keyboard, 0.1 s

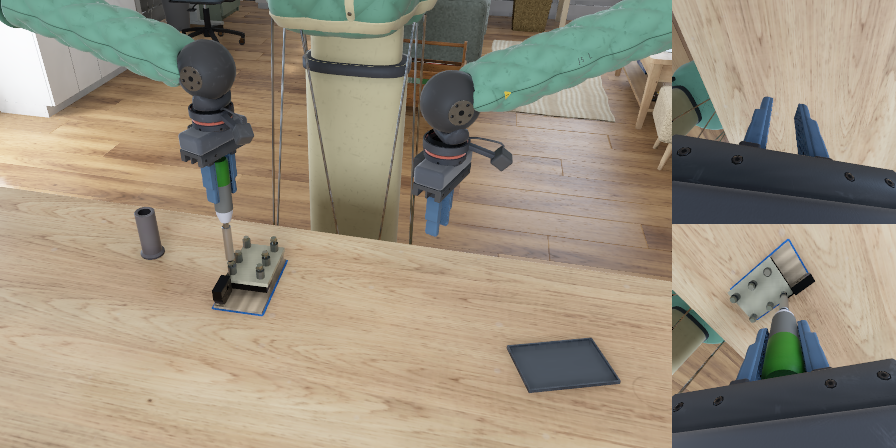R -194 509 869, 0 100 0, -56 0 -83, 31. L 164 536 808, 0 100 0, -56 0 -83, 26. Base. Camera 721, 0 55 83, 100 0 0

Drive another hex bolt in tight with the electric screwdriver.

R> x31
